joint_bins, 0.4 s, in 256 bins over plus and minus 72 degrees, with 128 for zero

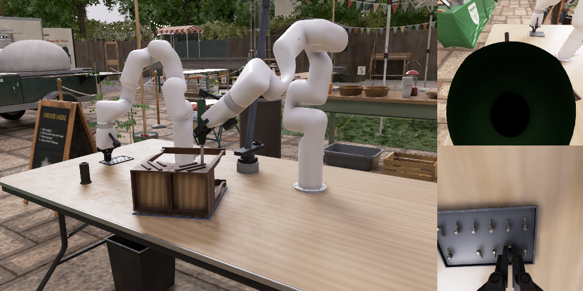R joints -60 10 -2 145 -1 24 -144, 243 -687 28, 0 -3 -100, 99 -13 0, 5. L joints 10 -14 -3 135 58 64 70, 451 121 283, 4 -78 -63, -100 -5 0, 29. Camera 1466 958 544, -77 -59 -23, -60 80 -3

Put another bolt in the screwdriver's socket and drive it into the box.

128 128 128 129 128 127 128 0 128 128 128 128 128 128 128 0
